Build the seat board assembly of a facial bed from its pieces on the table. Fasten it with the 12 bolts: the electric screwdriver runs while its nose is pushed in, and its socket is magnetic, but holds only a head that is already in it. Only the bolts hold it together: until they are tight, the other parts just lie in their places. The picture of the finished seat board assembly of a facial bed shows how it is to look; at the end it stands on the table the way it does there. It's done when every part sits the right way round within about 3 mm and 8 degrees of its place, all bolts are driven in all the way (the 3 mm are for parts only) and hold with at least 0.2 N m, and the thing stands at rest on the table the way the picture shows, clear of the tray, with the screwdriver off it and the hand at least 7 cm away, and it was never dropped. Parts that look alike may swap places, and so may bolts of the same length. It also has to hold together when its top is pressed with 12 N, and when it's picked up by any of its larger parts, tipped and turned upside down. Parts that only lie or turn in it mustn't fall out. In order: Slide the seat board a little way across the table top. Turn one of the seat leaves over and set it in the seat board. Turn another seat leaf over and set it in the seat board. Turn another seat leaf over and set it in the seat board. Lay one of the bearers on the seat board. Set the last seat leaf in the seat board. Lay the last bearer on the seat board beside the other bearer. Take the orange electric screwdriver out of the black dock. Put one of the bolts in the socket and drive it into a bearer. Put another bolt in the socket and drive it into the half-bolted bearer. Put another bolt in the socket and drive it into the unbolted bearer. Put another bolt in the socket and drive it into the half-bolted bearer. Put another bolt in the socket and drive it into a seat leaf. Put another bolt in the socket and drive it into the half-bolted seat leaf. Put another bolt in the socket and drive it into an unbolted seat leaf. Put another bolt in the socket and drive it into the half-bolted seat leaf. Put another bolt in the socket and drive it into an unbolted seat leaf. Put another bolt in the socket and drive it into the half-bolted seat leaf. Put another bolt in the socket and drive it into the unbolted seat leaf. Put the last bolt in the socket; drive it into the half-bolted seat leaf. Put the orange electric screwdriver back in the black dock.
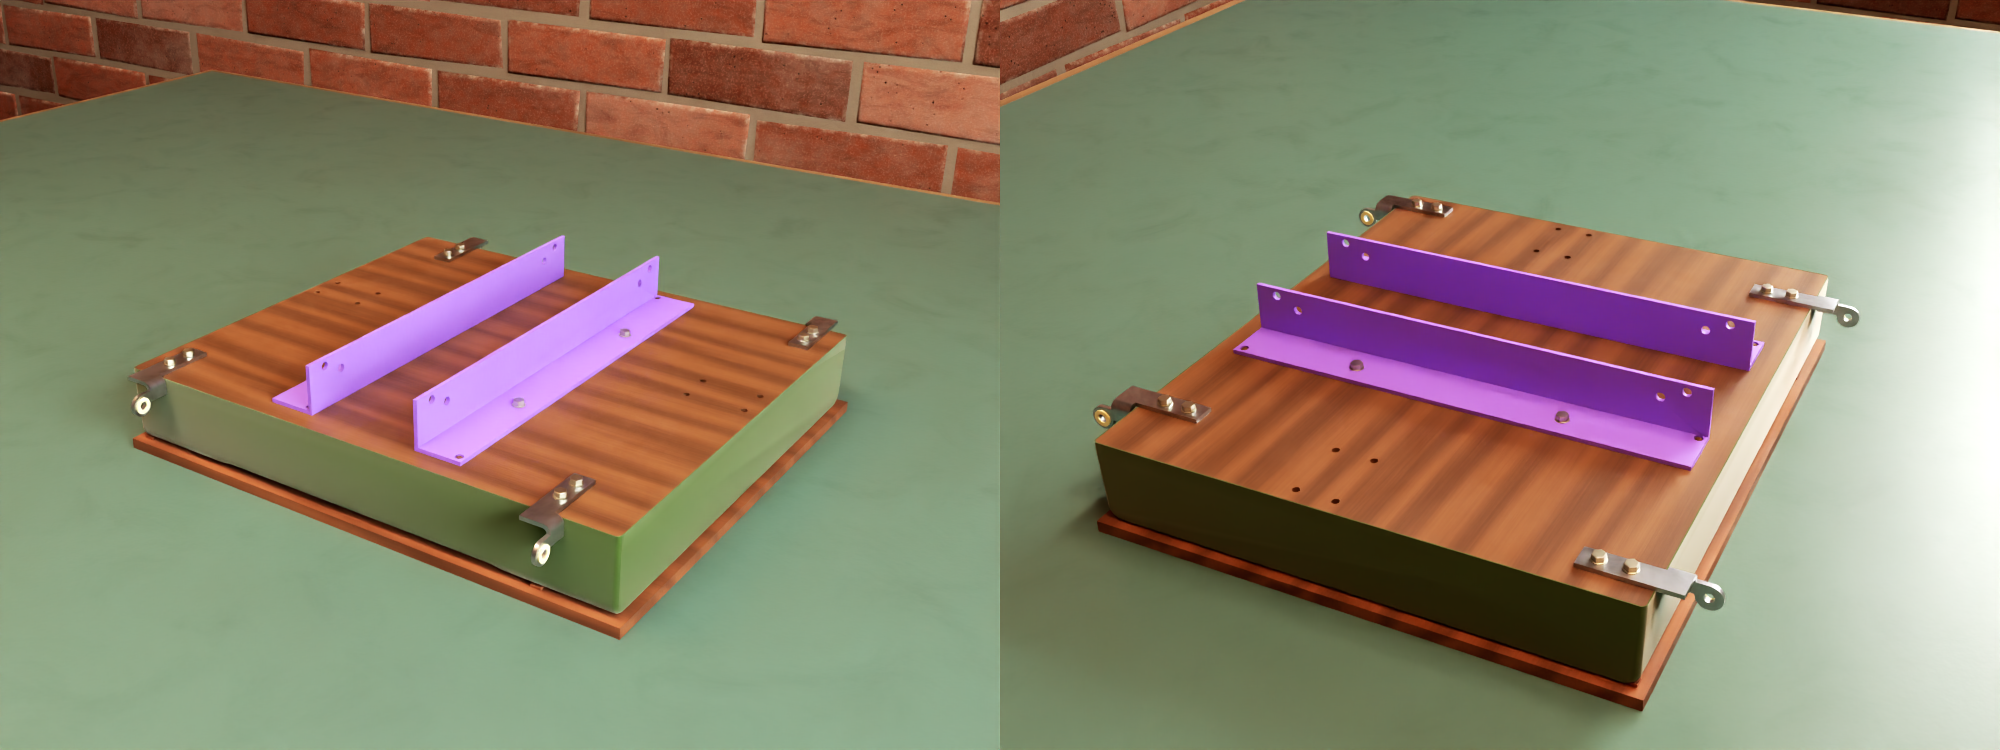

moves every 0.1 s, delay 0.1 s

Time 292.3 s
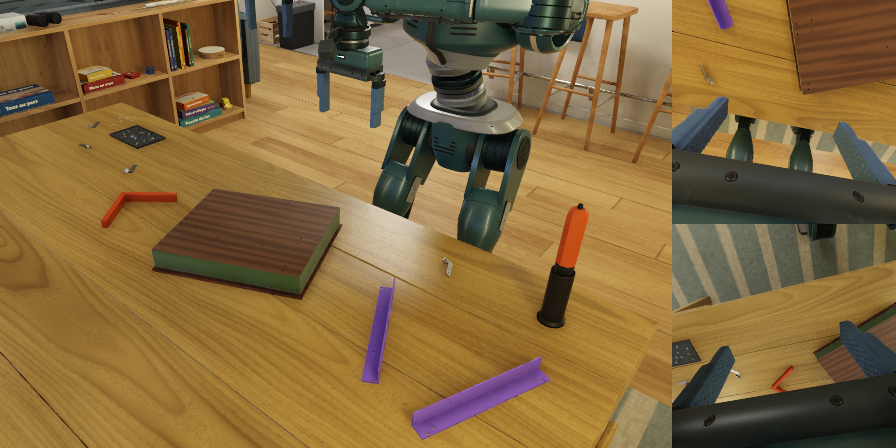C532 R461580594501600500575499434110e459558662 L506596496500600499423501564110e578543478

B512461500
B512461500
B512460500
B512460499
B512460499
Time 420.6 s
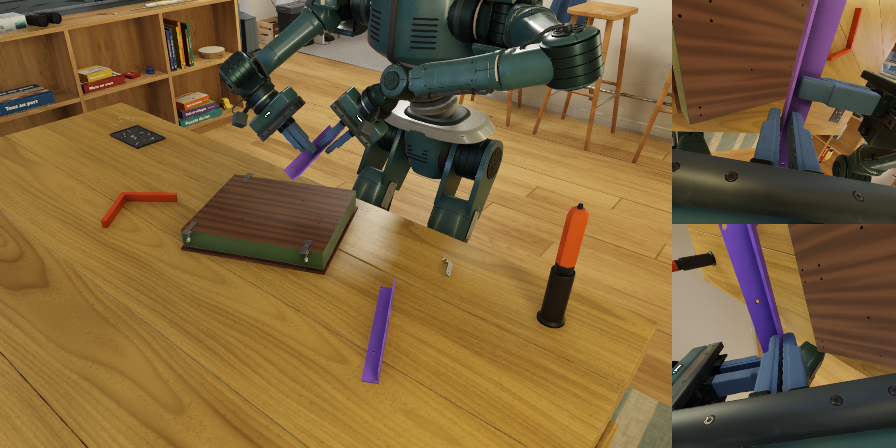C532 R488623515565571475434570526002e446608598 L496622521434571524433430524014e592561469

L502498499
L504496498
L508492497
L513488496501499499500
R499498501 L517489494504495497500
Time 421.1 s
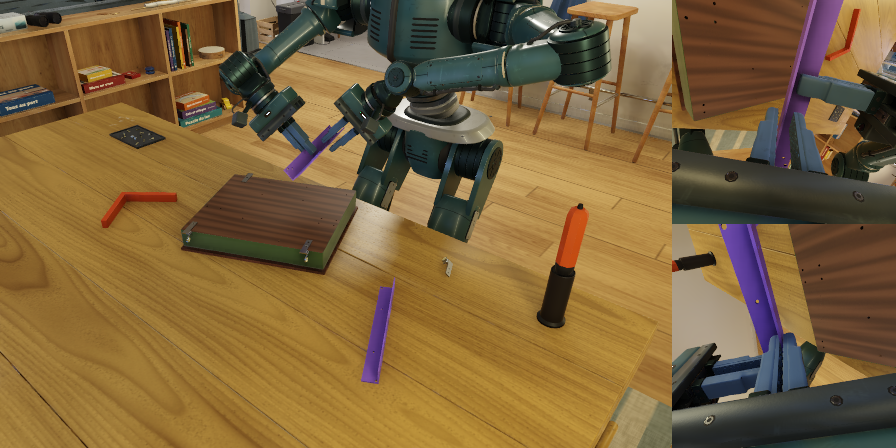C532 R488623515566571475434570526002e446608598 L498619520434571524433430523014e595559469

R498497501 L519495492508490493504
R495496502499498501500 L521503490514485489500
R493496502497495503500 L521510487518479485500
R491498502492489506500 L521515486520476483497e514501502
R490502502487482510500e497495499 L520517487520474482500
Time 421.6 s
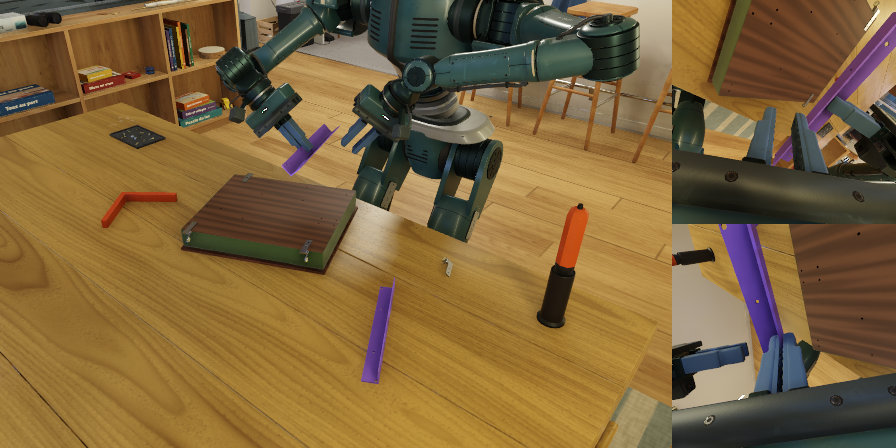C532 R486621515564573476430569520002e445607598 L509620514442578524419443487018e606558470

R489507503483476514500 L521518487519473481500e510502503
R490509502482473515500 L521517488518473482500
R489507501481471515500 L521514487516472482500
R490509501482470515500 L522516488515472481500
R489509501484470515500 L521516487514471482500
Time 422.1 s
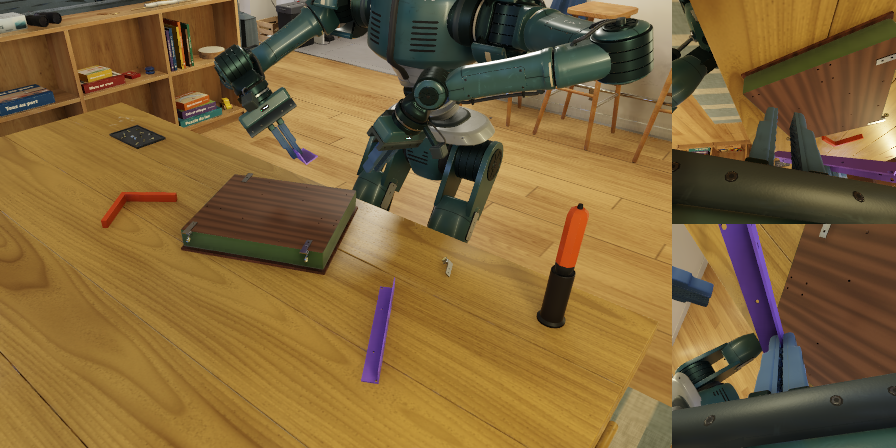C532 R480625516554581480419545462002e443605597 L521629508458587526428485432015e613559471

R489508501485469515500 L520515487513470482503e505499501
R489508501485468514500 L521514487512470482500
R489509501486467514500 L522514487511470481500
R489510501488467513500 L522515487510469481500
R490508501489466513500e498497495 L520515487508469482500
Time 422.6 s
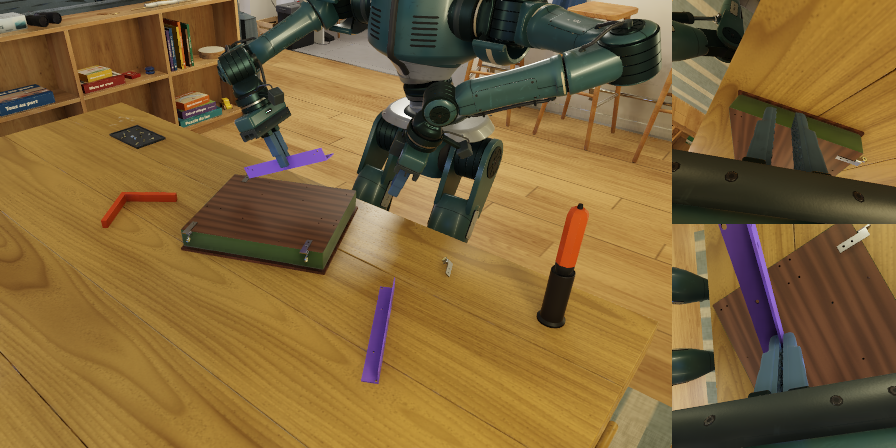C532 R474630515541590485451508413002e442600596 L532637500474592528478523405018e616560472

R490508501490465513500 L521516487507469482500e500498500
R490508502491465512500e498494496 L521515486506468481504
R489507502492465512500 L521515486505468481500e498498500
R489509502493464512500 L521515488504468481500e501504500
R489506501494464511500 L520512487502468482500
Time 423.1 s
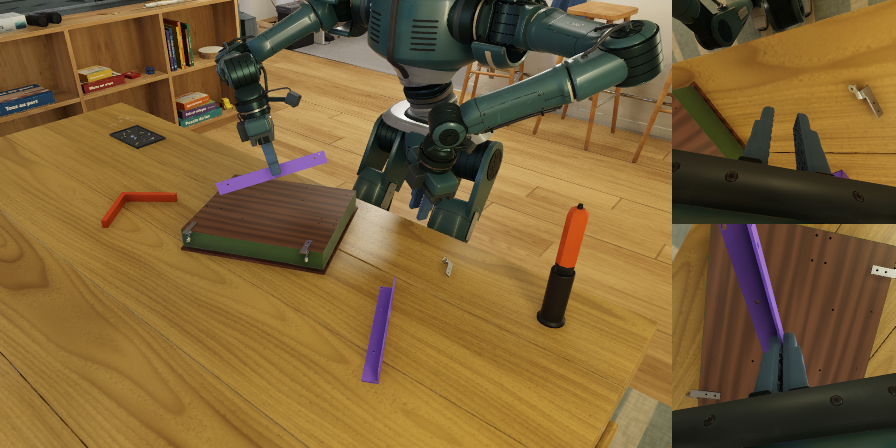C532 R469635516526596491516487402002e441598594 L543645493490595529545530416022e617560473

R489507502496464510500 L522514488501467482500
R489508502497463510500 L521515488499468482500
R490507501498463510500 L519514487498470483503e500509500
R490508501499464509500e500493496 L516512490499475486500
R490509501500466508500 L511508493499483490495e501507500
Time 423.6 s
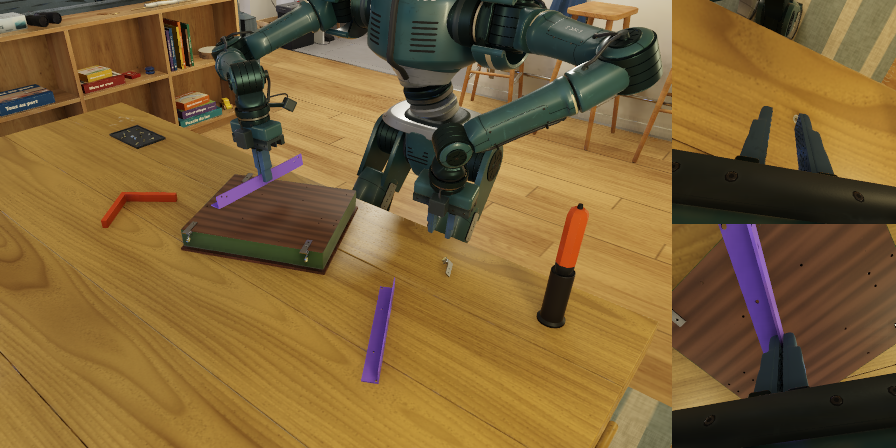C532 R464639517511599498577490437002e440594592 L554653486505596527590507458025e617563473

R492511500500472507500e501494497 L505504496499491495500
R495516501501481505500 Le502504501
R497513500500490503500e502499500 L500499499
R499513501500496501500 Le502503501
R499505499e502499501
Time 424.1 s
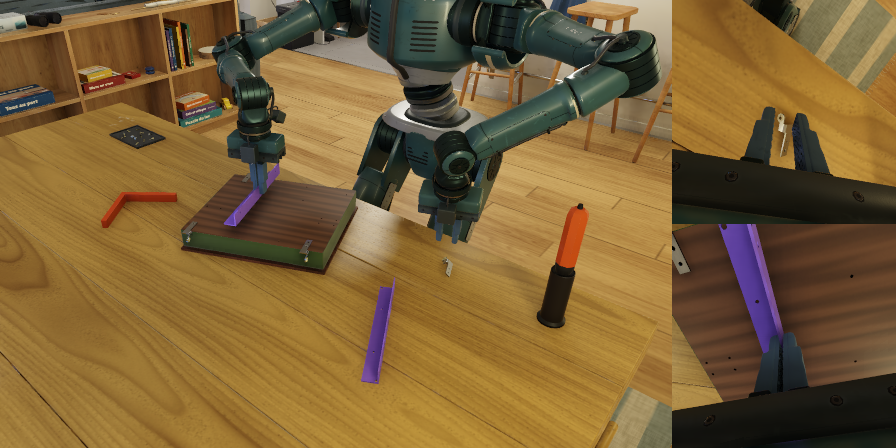C532 R461646517502600501596499471002e440594590 L556654484509596528595501469020e617564472

R500504501 Le501504500
hold
hold
hold
hold
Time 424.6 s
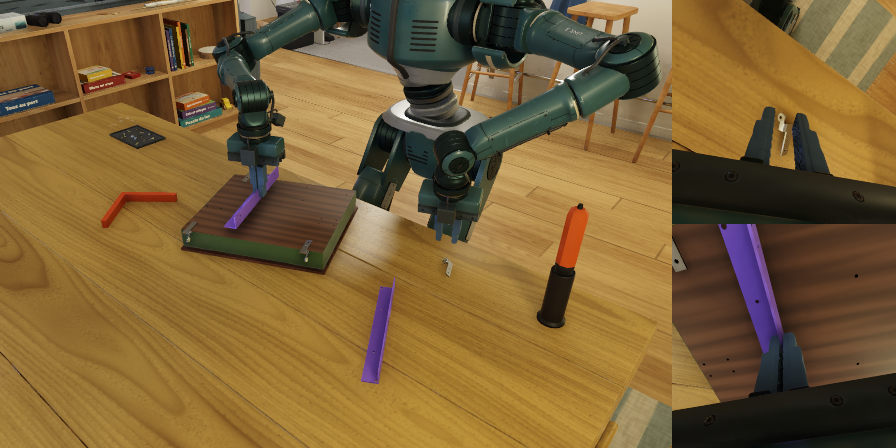C532 R461648518502600501596499471002e440594591 L556654484509596528595501468020e617565473

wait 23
R500501500
R501503500
R501505500
R500506499500500501500
R500505499
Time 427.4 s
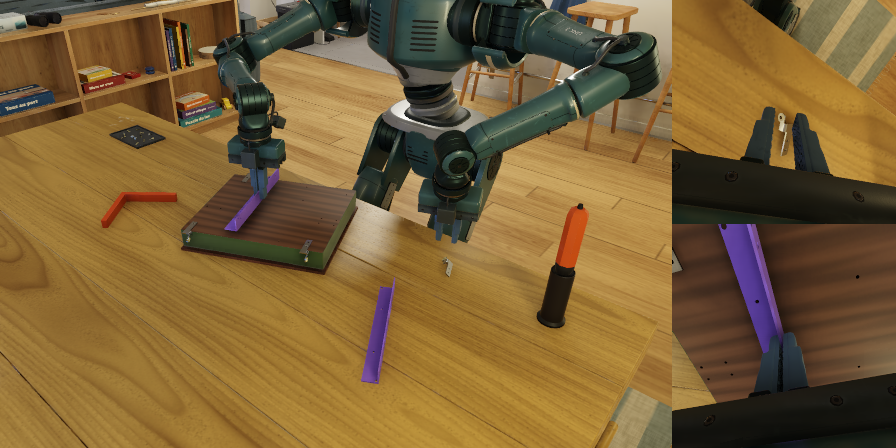C532 R462650518502600501596499471002e441595591 L556654484509596528595501468020e617565473

R500504500
R500502500
R500501500
R500501500
R500501500
R500501500
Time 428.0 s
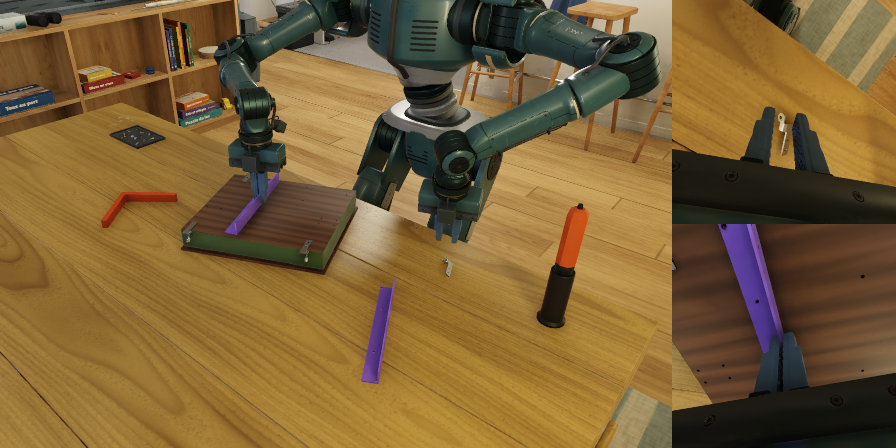C532 R461652517501600501596500471002e441595590 L556654484509596528595501468020e617565473

hold
hold
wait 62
R500501500500500500514
R500501500500500500506 L500502500
R500500500 L500506499500499500500
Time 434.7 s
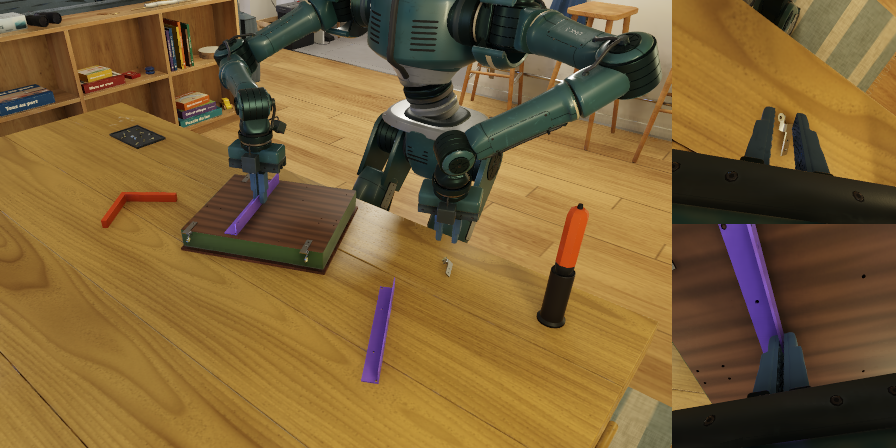C532 R461652517501600501596500471008e441596590 L556654484509596528595501468020e617565473

R500500500500500500494 L500512499
R500500500500500500505 L500516498
R500499500 L500516499500499500500
R500497500 L500515500
R500492500 L500512499
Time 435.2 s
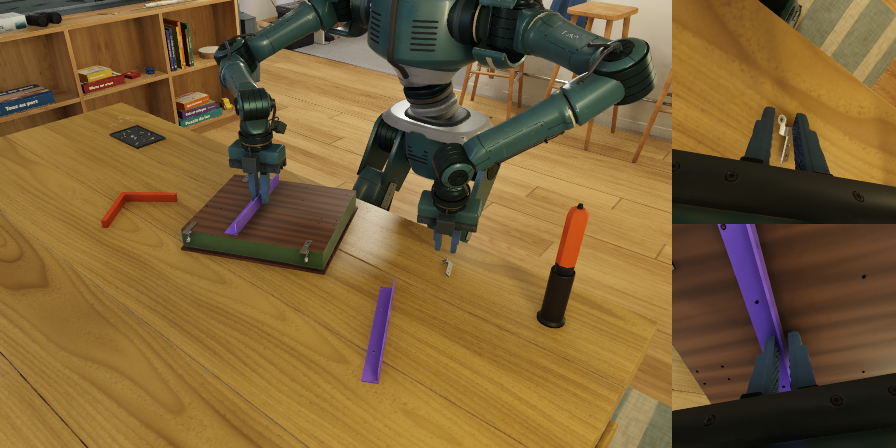C532 R461652517501600501596500471011e441596590 L556661484508596528595501470020e615567472

R500488499 L501509499
R501482500 L501506500
R501476501 L500504500
R500476501 L500502500
R500481500
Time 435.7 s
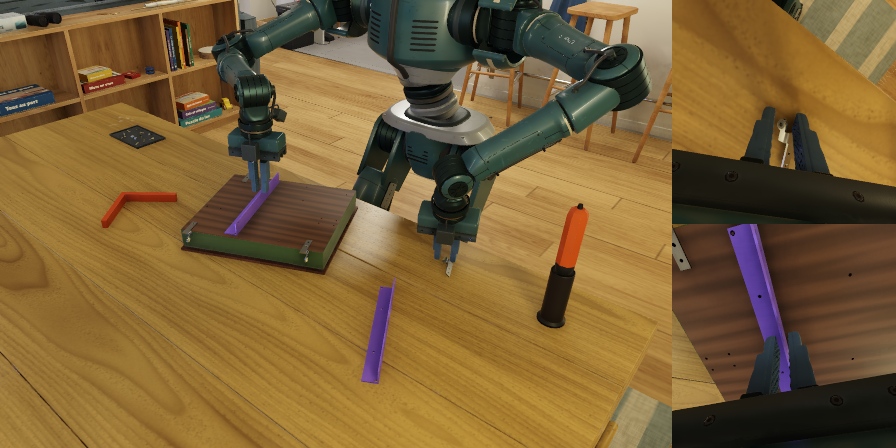C532 R462644517501600501596500472011e440592590 L556665484508596528595501470020e614569472

R500489500
R500496500
hold
L500500500500500500480
hold
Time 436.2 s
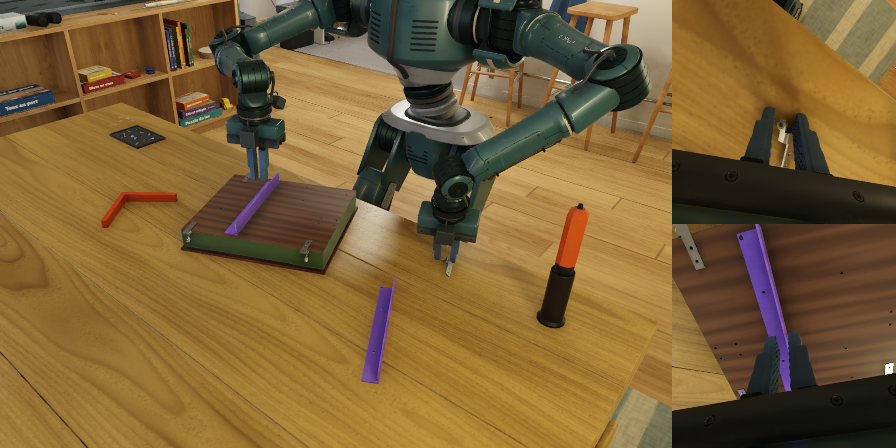C532 R462638517501600501596500471011e439590590 L556666484508596528595501470020e614570472

hold
hold
hold
hold
hold
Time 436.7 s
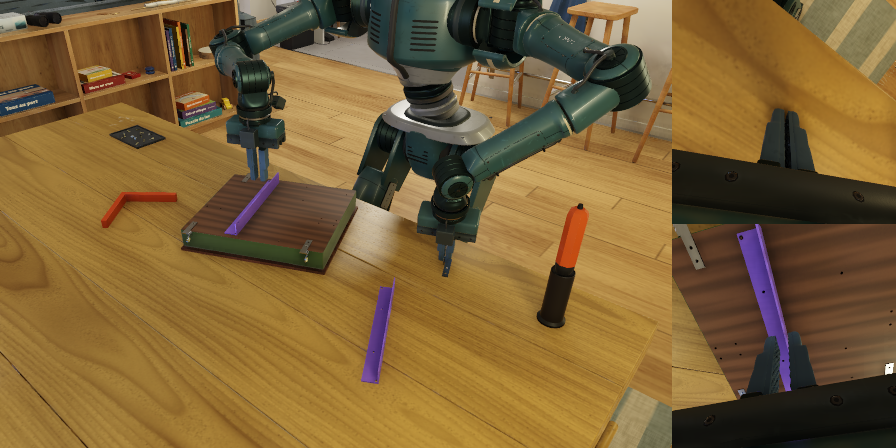C532 R462638517501600501596500471011e439590590 L556665484508596528595501470002e614569472

hold
hold
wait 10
L500497500
L500492500
L498485502499500500500
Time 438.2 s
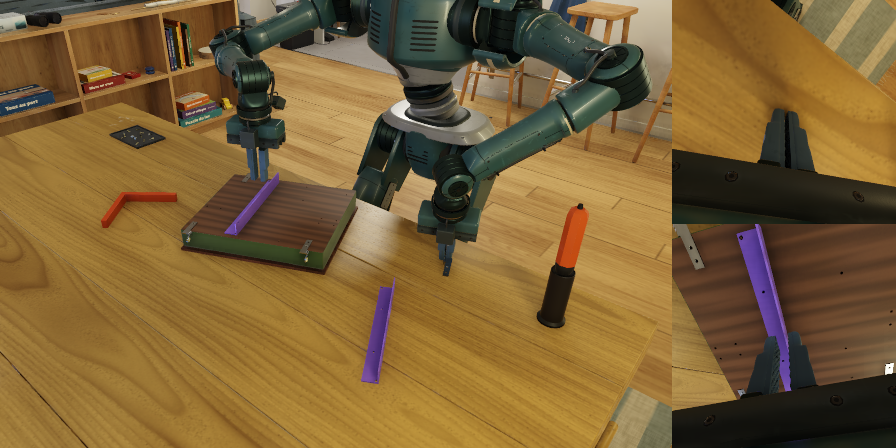C532 R462638517501600501596500471011e439590590 L556665484508596528595501470002e614569472

L495481506
L488482515498500500500
L481486524497500501500e486493496
L474490531497499501500
L469493536496499501500
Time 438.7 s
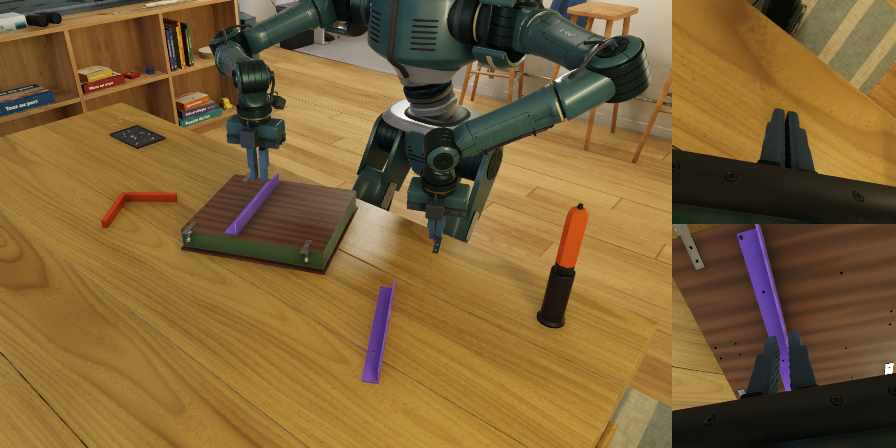C532 R462638517501600501596500471011e439589590 L550656491507597524595500470002e613566471

L467494539496499502500
L467493538496499502500e456498496
Re500503501 L468493537495499502500
L469493537495499502500e450499501
L468493538496499501500
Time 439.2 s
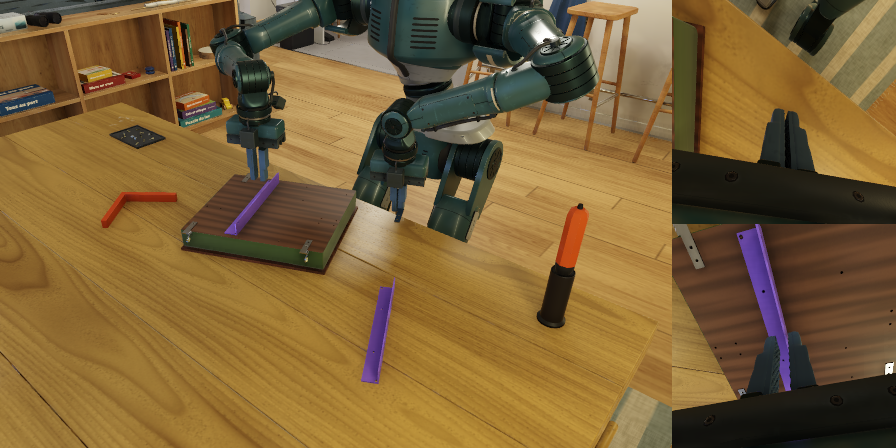C532 R462639518501600501596500471011e439589590 L533653512505599515596500472002e591565469

L466493538496499501500
L467496539495499502500
L467495538495500502500
L469495538496500502500e449500523
L471497536496499502500
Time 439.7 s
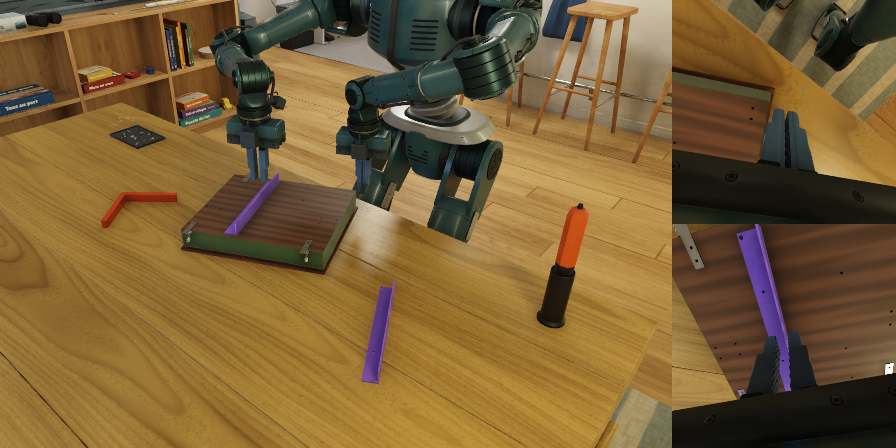C532 R462638517501600501596500471011e439590590 L515649533502600507596500473002e561567475

L477503527497499502500
L485510518498500501500
L492511508
L498510502
L500506500
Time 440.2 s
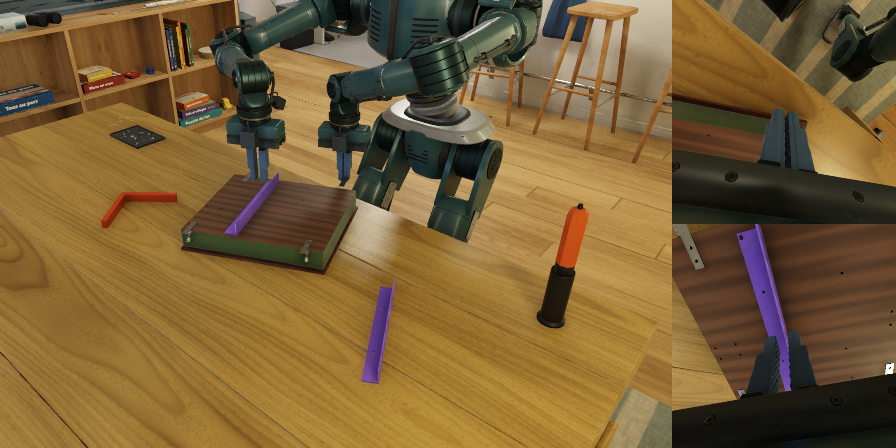C532 R462638517501600501596500471011e439590590 L506653544500600502596500474002e545570485

hold
L500501500
hold
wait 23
L501500499
L502501499
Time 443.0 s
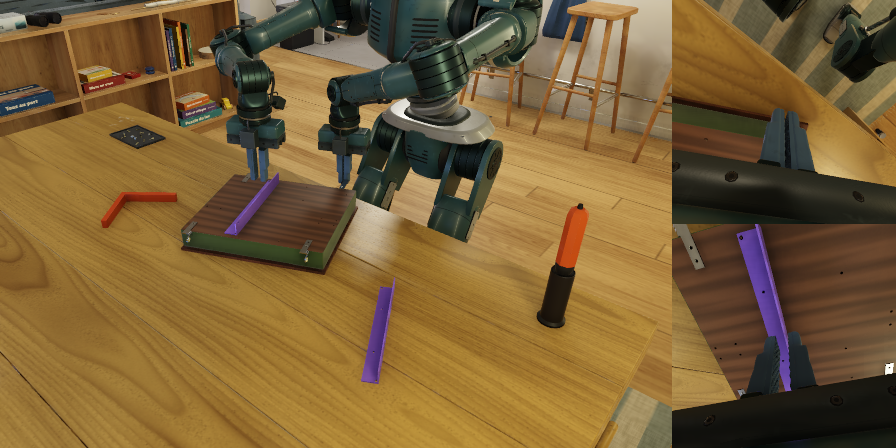C532 R462638517501600501596500471011e439590590 L506654544500600502596501474002e545571485

L503502498
L504504496
L505504496501499500500
L504504496
L503504497
